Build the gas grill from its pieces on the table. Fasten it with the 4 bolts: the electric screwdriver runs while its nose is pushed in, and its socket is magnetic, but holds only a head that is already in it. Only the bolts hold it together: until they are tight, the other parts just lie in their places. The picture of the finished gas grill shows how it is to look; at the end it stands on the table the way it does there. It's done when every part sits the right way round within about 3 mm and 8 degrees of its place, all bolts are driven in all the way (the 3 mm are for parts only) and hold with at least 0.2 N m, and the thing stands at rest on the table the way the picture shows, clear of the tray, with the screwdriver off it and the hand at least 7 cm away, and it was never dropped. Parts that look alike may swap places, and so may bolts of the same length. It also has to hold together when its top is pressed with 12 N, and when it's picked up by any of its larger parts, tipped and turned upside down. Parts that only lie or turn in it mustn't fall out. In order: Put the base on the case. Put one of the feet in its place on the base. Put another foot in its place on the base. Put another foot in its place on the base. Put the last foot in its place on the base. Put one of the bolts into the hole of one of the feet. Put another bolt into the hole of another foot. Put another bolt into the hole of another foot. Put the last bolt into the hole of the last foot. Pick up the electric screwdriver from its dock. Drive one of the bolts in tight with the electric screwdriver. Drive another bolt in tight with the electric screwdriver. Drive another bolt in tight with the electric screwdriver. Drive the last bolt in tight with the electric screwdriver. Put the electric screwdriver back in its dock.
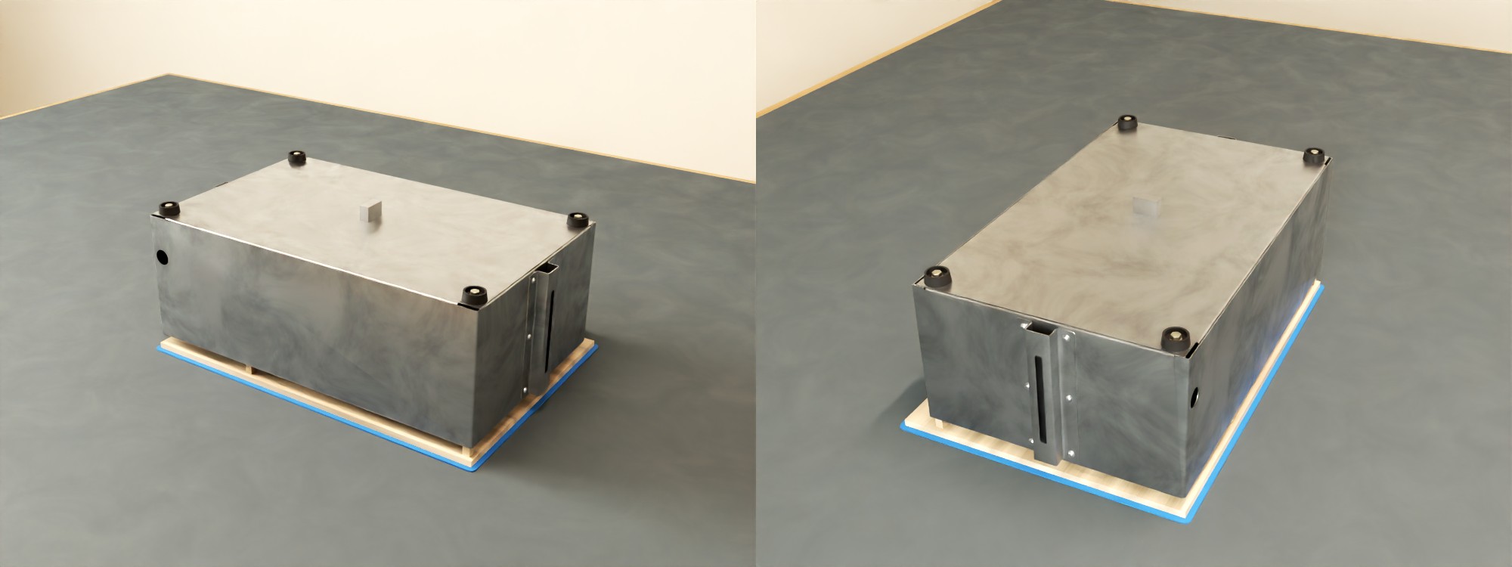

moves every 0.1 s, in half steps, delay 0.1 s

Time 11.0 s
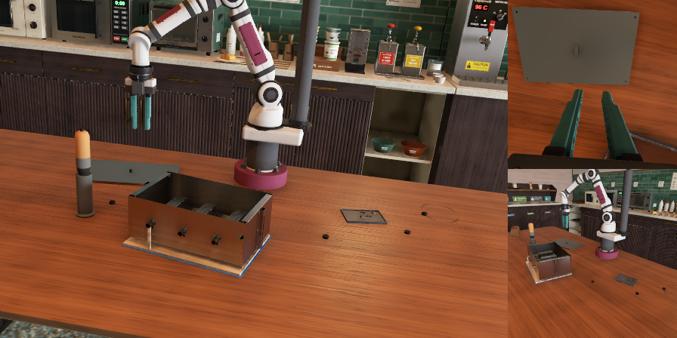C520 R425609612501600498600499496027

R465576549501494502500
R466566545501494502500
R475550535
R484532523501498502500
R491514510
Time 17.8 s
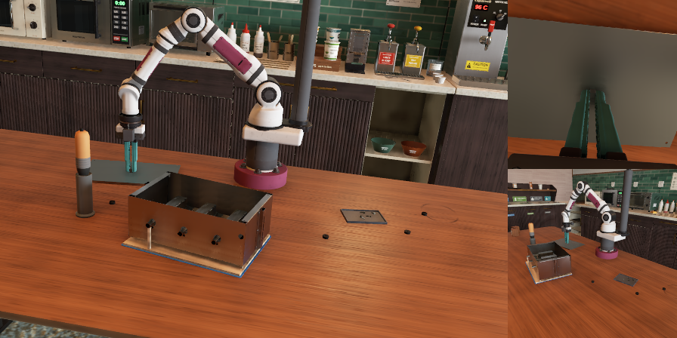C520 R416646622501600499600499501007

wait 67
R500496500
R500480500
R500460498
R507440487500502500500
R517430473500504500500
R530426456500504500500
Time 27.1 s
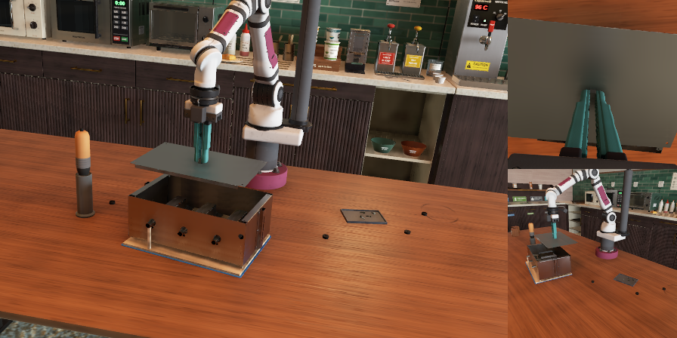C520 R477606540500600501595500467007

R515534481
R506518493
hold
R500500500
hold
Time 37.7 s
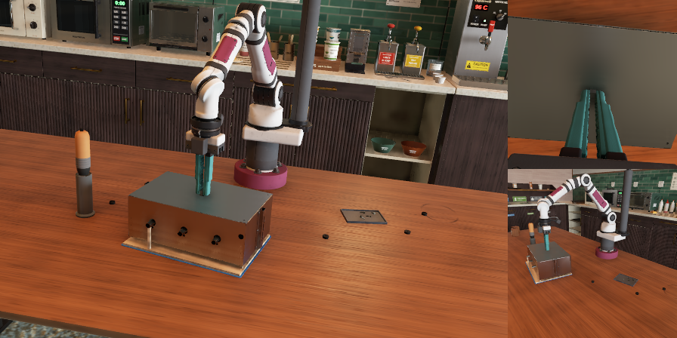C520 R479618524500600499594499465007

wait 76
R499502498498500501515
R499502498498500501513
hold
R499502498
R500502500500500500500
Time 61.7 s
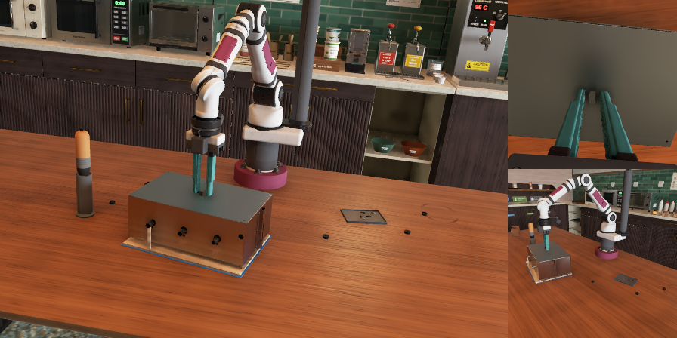C520 R479617524500600498594499465020

R559464519496492499500
R588474528496488501504
R601482534496486501500
R605486535494486499500
R605492535495486497500
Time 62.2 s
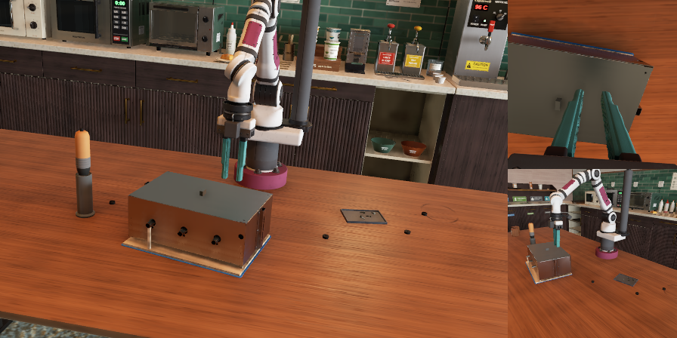C520 R498610530499600494596499473024

R605496533495486497504
R605500533496486499500
R605504535496486499506
R605508535495486497500
R605512533495486497500
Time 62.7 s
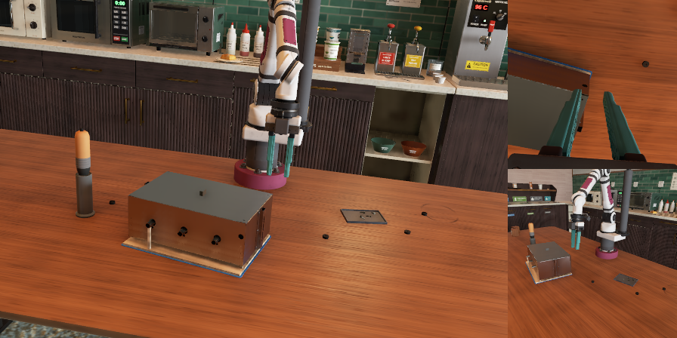C520 R526609539500599488599499486030

R605516533495486497500
R605518535495486497503
R605516535495486497500
R605516533495486497500
R608516531495486497500
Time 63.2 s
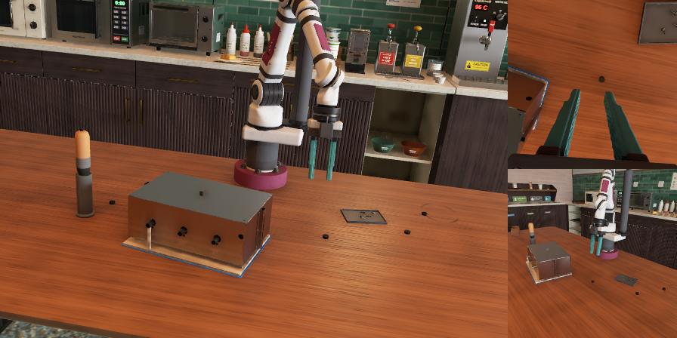C520 R553613547501598482600498498033

R609516534495486497500
R609518536497486497500
R607520535495486495500
R607522535495486495500
R605524535495486497500
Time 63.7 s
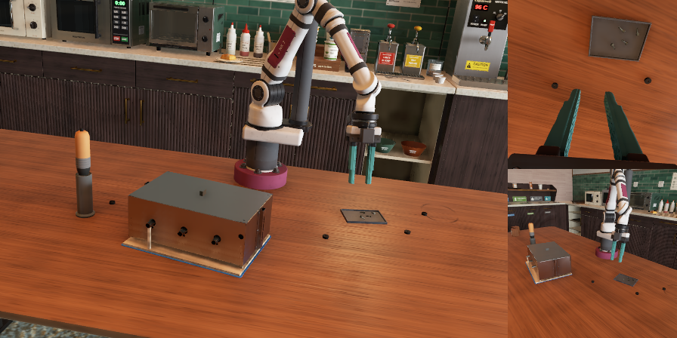C520 R581618556504597477599498510033

R605526535495486497500
R602528536495486497500
R600532536495486497500
R599538533497486497500
R599540533497486497500
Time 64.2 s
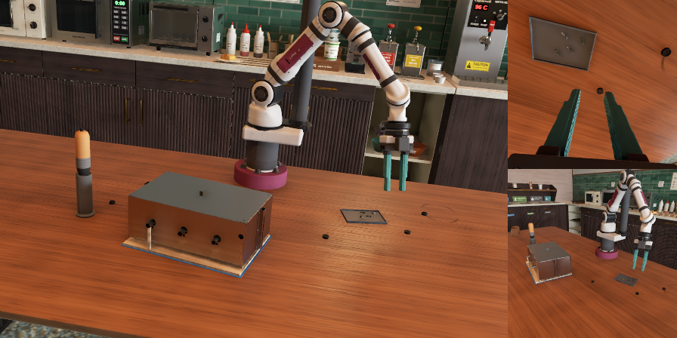C520 R608626565507596472598499522033

R599538531495486497500
R594538530495486497500
R578536526495488497500
R559530521497492497500
R538520514499494498500
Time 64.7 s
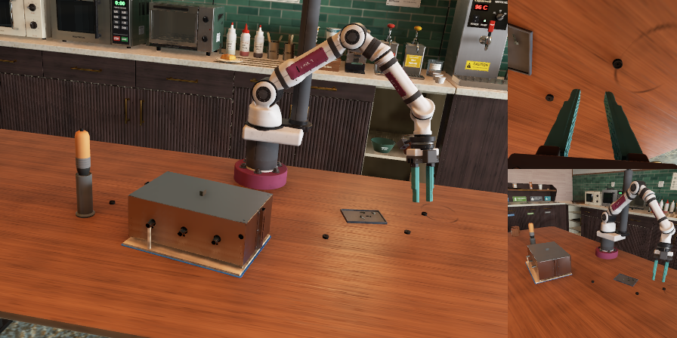C520 R631636573510594469595500532033

hold
hold
hold
hold
hold
hold
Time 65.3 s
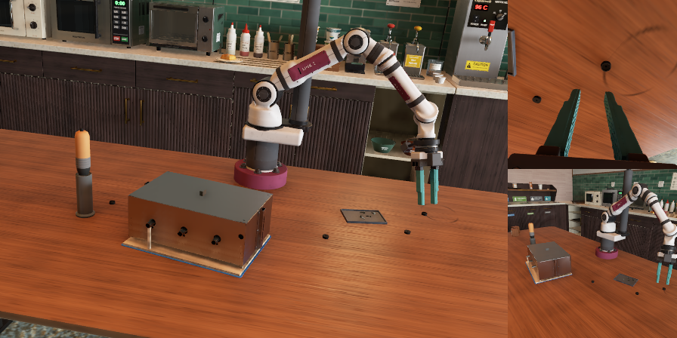C520 R634637574512594469594499534033

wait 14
R502500500500500500503
R503506505498500500500
R507514514494500499493
R509524523491500496500
R508532527489500495489
R506532524489500495500
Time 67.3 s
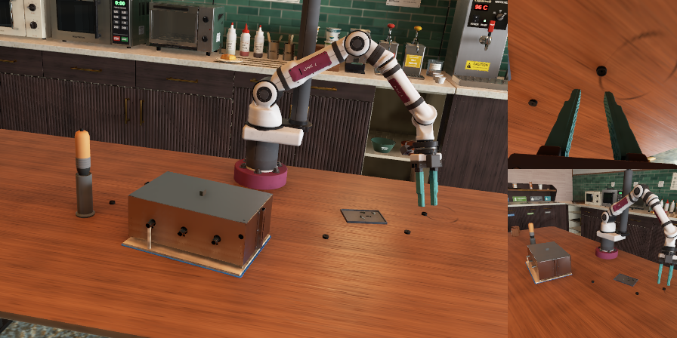C520 R635640576513593465594500534027

R506526516493498496500
R502520507496498499500
R501516502
R500510500
hold
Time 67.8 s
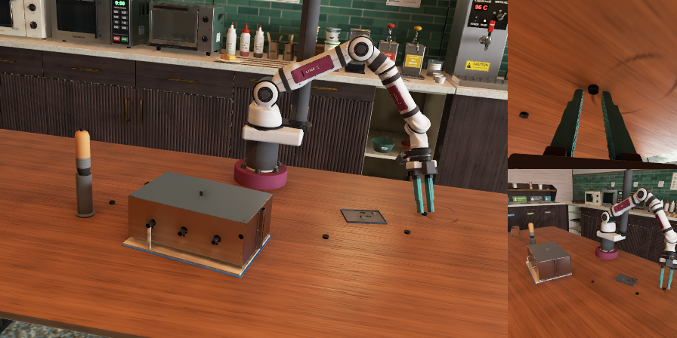C520 R637647580515590459594500535025

hold
R500500500500500500484
hold
hold
hold
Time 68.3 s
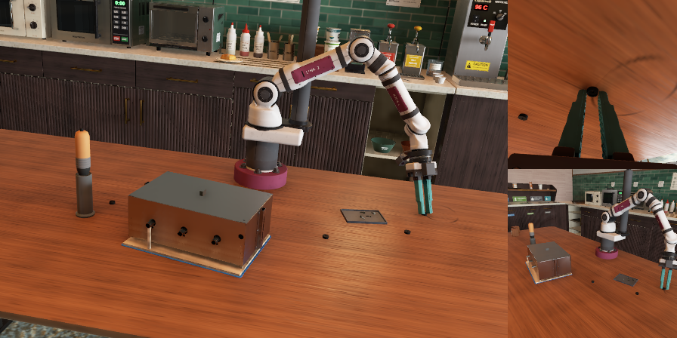C520 R637647580515590459594500535015

hold
hold
hold
hold
R500500500500500500492
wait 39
R498484500500502500500
R492466498
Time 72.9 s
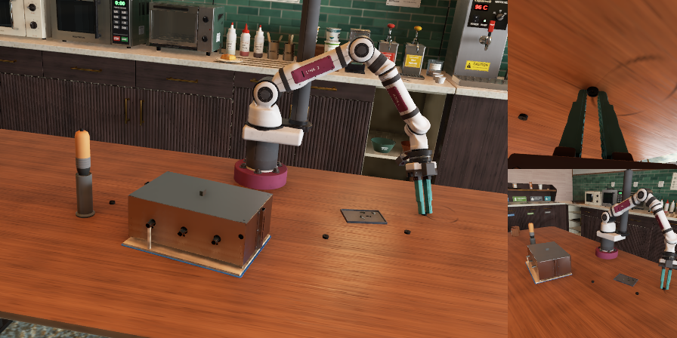C520 R637647580515590459594500535015

R465460485500510500500
R432464468500520500500
R411472459500528502500
R402476457500532502500
R398478456500532502500
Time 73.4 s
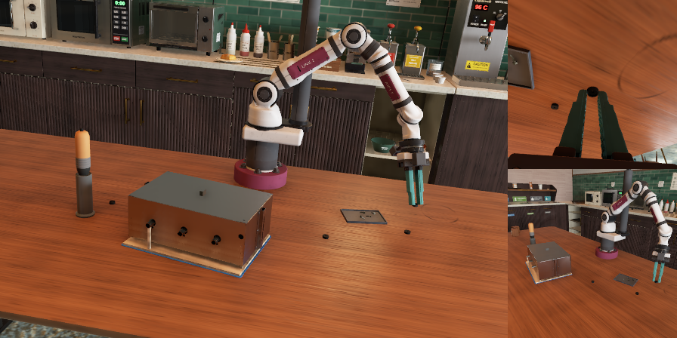C520 R624639574511590458597499523015

R394476455500530502500
R392476454499532504500
R392476454499532504500
R394474453500532502500
R396472453500532502500
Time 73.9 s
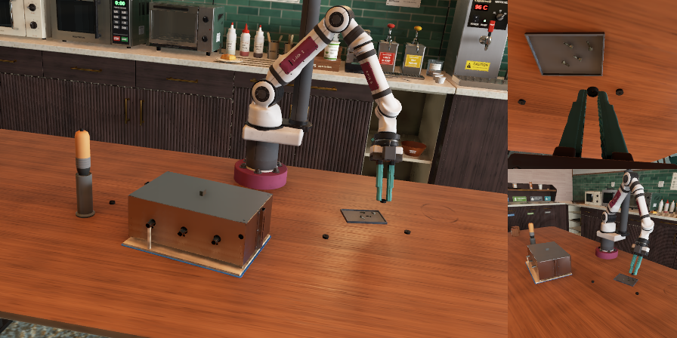C520 R597632562499590457600499495015

R398472454499532504500
R398474456499532504500
R398474456500530502500
R396474455500530502500
R396474455499532504500
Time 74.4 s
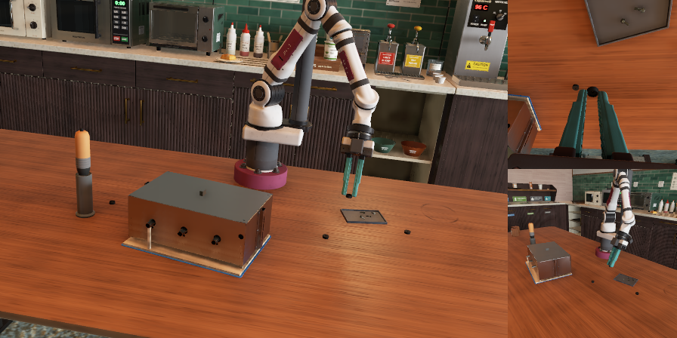C520 R570625551488591460595498468015

R396472453497532503500
R396472455497532503500
R397474458499532504500
R400474456499530504500
R398474454499530504500
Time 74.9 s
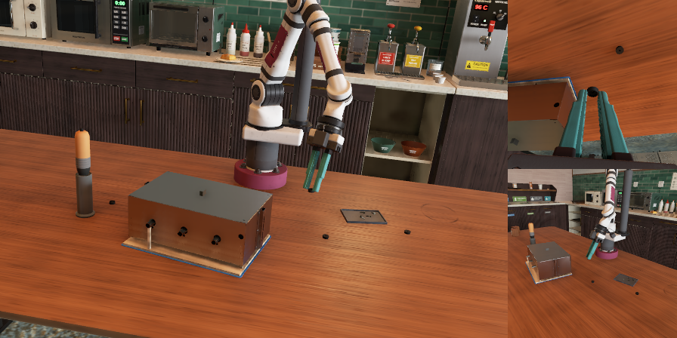C520 R542618539477591465582499443015

R403476459497530503500
R410478465497528503500
R434492475499520504500
R465512485500510502500
R487516493500504502500
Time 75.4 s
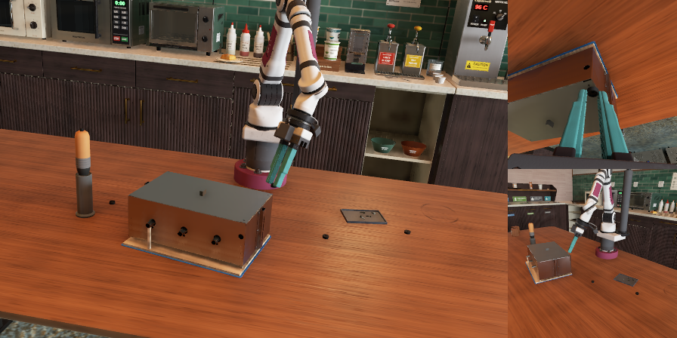C520 R519613529468590471566499425015

R497508497
hold
hold
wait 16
R498508501
R498516501
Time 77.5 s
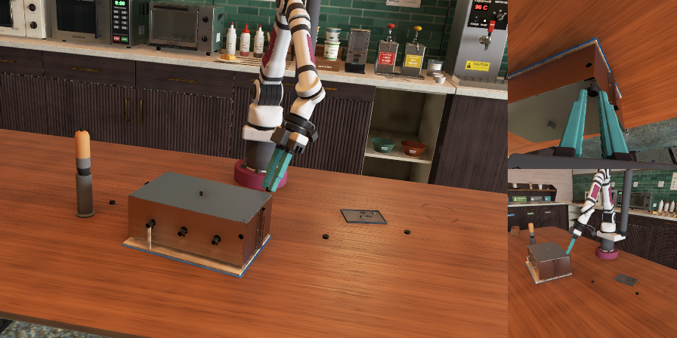C520 R518615529467590472565500424015

R498514501
R500510502
R500506502500500498500
hold
hold
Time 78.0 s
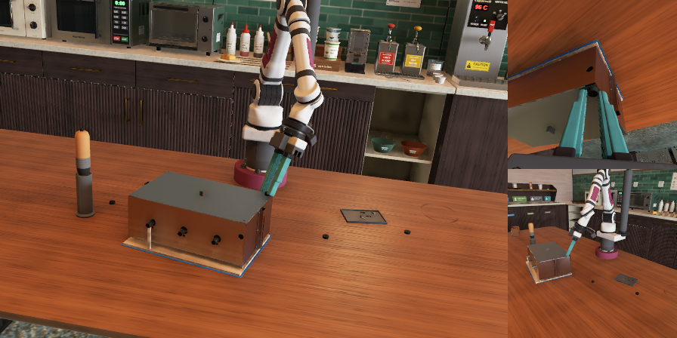C520 R517618529468590472565499424015

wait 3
R500500500
R500498500
R500496500
hold
R500500502
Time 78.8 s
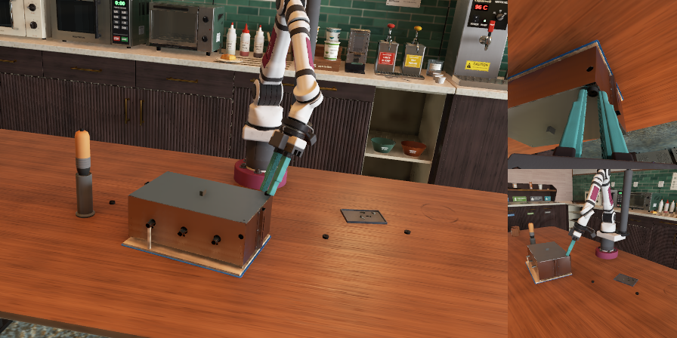C520 R517618529468590472564499424015

hold
R500502500
hold
R500502500
hold
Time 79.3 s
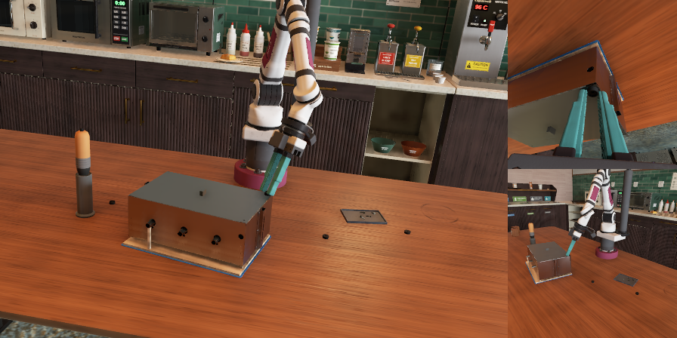C520 R517618529468590472565499424015

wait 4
R500500500500500500514
R500500500500500500507
hold
hold
hold
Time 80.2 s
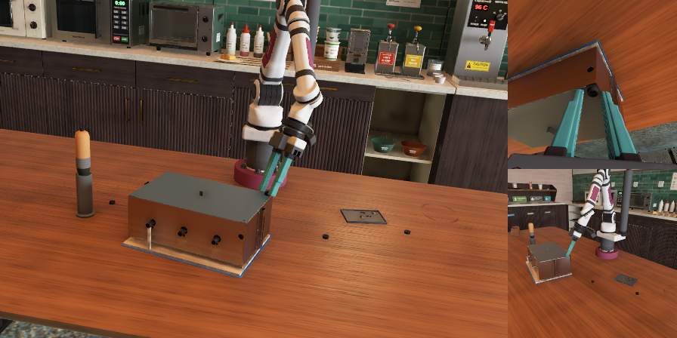C520 R517618529468590472565499424022

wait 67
R502492500
R504476501
R520466503500496500503
R556478508502492500500
R588494512502488499506
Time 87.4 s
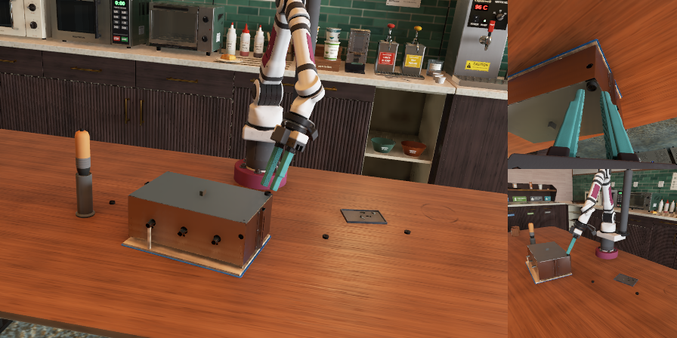C520 R519614530468590472565499424022

R602508513503486497500
R606516514503484497509
R608522515503484497500
R608524515503486497509
R605526516505486495500
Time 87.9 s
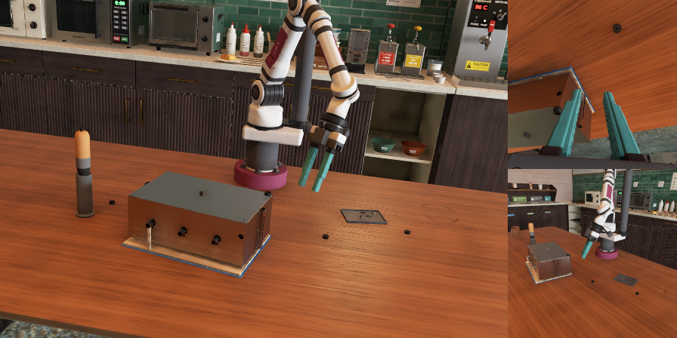C520 R545615533472591470574500433031

R605526516503486495500
R607526517503484495500
R609530517503484495500
R607532519503484495500
R604536520503486495500
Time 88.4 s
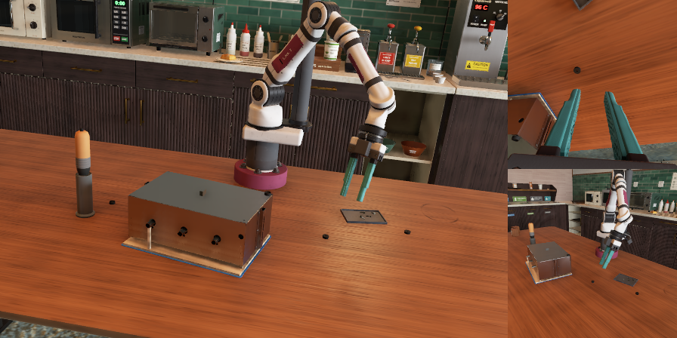C520 R573622538478593469582501443033

R603540518503486495500
R599542517503486497500
R597544516503486497500
R585542513501488494500
R565532510501490494500
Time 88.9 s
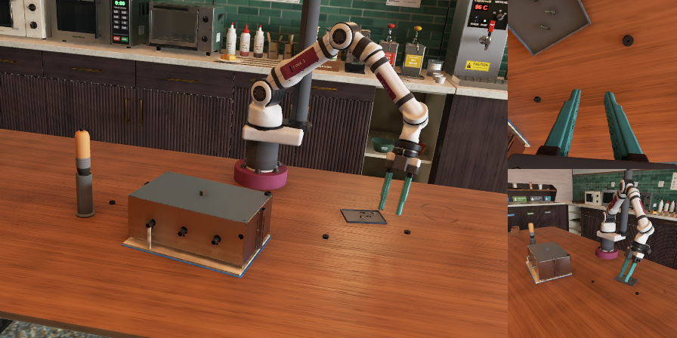C520 R600632543483594470589501454033

R542522506
R520510503500496498500
hold
R500500498
hold
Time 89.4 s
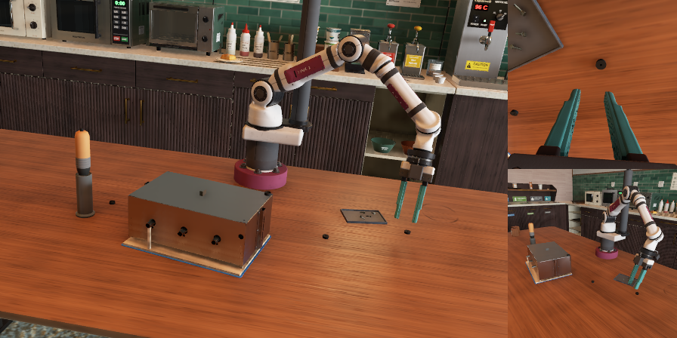C520 R610637544486594470591500458033

hold
hold
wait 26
R501502502500500498503
R508512508505500497500
R513522514510500494491
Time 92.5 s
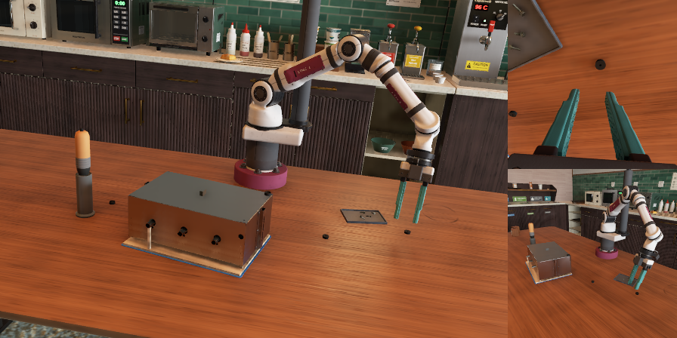C520 R610638545487595470591499458036

R518532519517500492500
R521536522519500490489
R520532519517500492500
R513526516510500494500
R506520508505500497500
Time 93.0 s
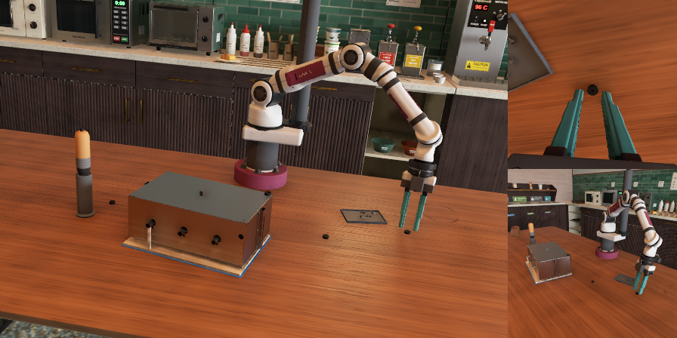C520 R615646550493598483591499458025

R501516502
hold
R500502500
hold
R500500500500500500484
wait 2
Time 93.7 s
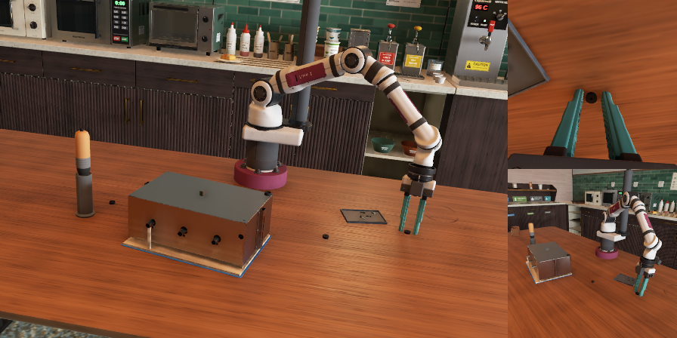C520 R615648550494599485591499458025

hold
hold
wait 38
R498492500
R496474499
R484454498505494503500
